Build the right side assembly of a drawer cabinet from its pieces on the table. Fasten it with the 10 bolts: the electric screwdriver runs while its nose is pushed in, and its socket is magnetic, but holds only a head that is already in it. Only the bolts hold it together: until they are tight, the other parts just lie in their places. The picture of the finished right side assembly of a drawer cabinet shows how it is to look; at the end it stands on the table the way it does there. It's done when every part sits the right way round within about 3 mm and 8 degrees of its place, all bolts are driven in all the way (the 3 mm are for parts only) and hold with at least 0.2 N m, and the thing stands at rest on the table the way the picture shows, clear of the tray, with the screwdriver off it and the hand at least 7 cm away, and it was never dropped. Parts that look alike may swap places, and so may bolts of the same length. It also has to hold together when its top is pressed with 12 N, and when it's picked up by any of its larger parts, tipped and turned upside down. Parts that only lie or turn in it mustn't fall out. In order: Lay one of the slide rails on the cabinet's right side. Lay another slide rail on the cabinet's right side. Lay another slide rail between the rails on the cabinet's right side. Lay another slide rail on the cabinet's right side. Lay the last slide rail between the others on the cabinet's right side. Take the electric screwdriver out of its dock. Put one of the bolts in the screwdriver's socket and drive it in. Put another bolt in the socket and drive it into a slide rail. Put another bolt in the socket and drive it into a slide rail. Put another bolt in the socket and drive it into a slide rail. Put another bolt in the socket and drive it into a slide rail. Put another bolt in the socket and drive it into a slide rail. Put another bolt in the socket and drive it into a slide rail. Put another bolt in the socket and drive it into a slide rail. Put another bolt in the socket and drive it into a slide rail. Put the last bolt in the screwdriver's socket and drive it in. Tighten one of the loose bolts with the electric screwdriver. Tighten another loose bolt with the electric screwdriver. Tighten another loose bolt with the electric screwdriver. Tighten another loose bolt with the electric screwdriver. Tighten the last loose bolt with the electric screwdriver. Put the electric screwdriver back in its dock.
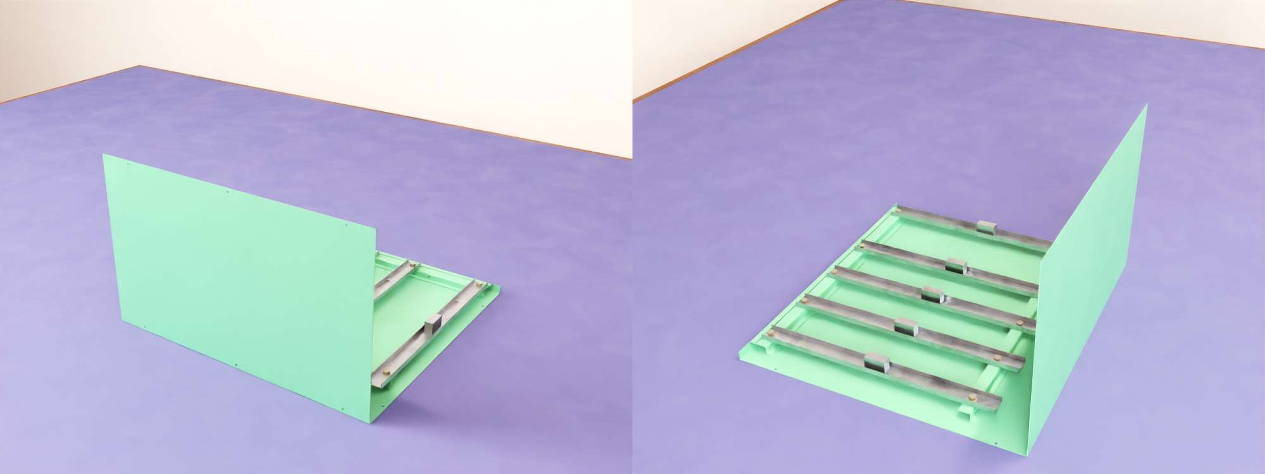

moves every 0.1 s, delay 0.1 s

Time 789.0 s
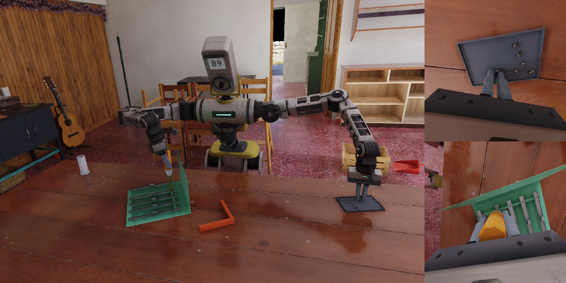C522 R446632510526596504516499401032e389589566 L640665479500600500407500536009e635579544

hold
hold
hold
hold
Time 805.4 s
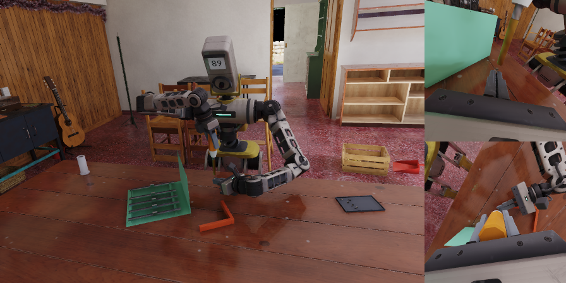C522 R496609501522597513552500415032e424568533 L494647500433524570572500570002e584640511

R500501500 L500499500
R500501500
R500501500
hold
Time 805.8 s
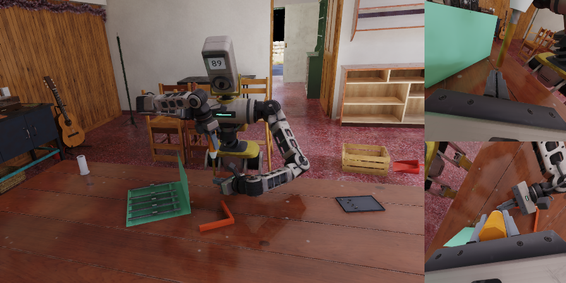C522 R496610501522597513552500415032e424569533 L494647500433524570572500570002e584639511

R500501500
hold
R500501500
hold
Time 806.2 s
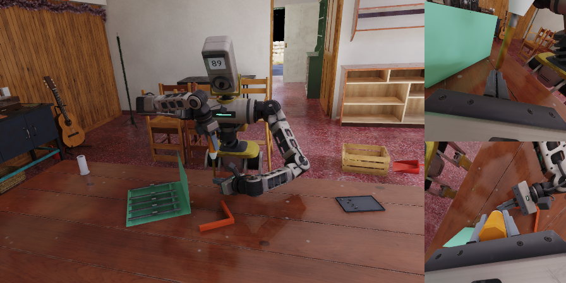C522 R496610501522597513552500415032e424569533 L494647500433524570572500570002e584639511

R500500500
R499501499
hold
R500500500
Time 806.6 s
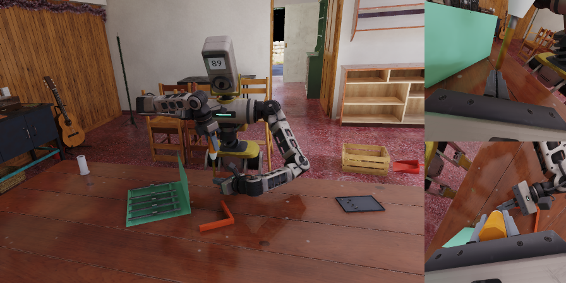C522 R496611501522597513552500415032e424569533 L494647500433524570572500570002e584639511

R500500500 L500500500
R500501500
R500501500
R500501500
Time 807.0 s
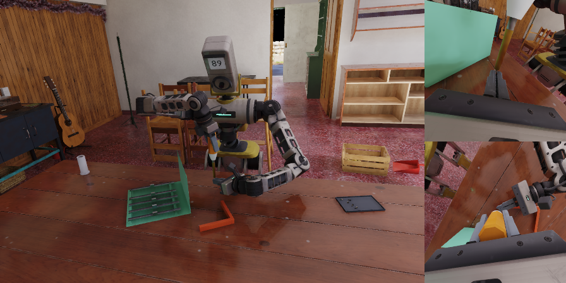C522 R496611501522597513552500415032e424569533 L494647500433524570572499570002e584639511

R500502500
hold
R500499500 L500499500500500500500
hold
hold
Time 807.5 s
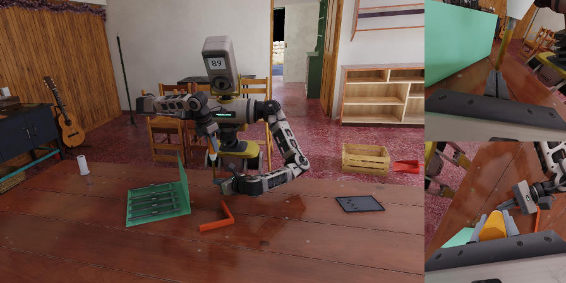C522 R496611501522597513552500415032e424569533 L494647500433525570572499570002e584639511

R500499500
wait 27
R501500500
R502500500
hold
hold
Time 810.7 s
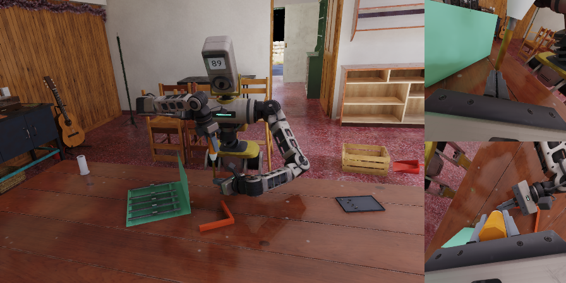C522 R496612501522597513552500415032e424569533 L494647500433525570572499570002e584639511

hold
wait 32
R501500500
R500503500
R499505500
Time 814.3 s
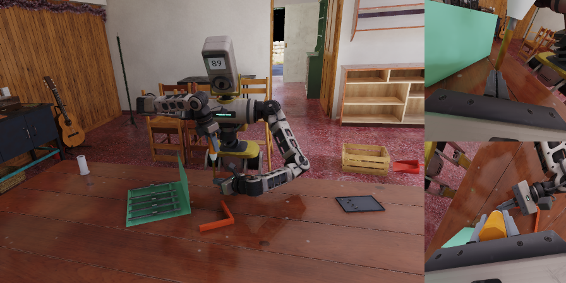C522 R496612501521597513552500415032e424569533 L494648500433525570572499570002e584639511

R499506500
R499505500
R500505500
hold
